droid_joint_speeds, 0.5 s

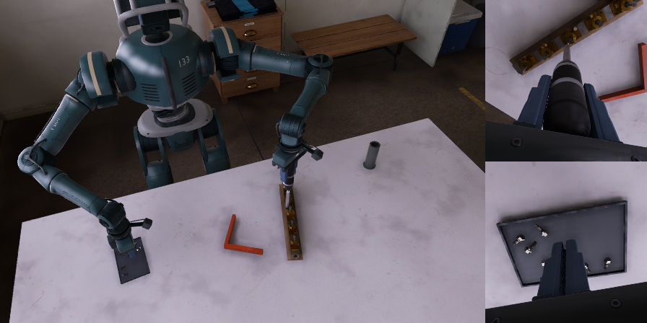R joints 56 48 -77 92 -113 77 125, 461 -250 40, 1 2 -100, 99 16 1, 3. L joints 84 58 -84 101 -91 92 -107, 461 289 222, -2 -1 -100, 50 -87 0, 33. Torso joints 424. Base. Camera 1198 -37 1123, -67 16 -72, 29 96 -5

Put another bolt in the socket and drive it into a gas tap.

[0.07, 0.01, 0.02, 0.15, 0.23, -0.08, -1.21, 1.00, 0.01, 0.02, 0.24, 0.15, 0.37, -0.11, 0.14, 1.00, 0.000, 0.000, 0.000, 0.000]
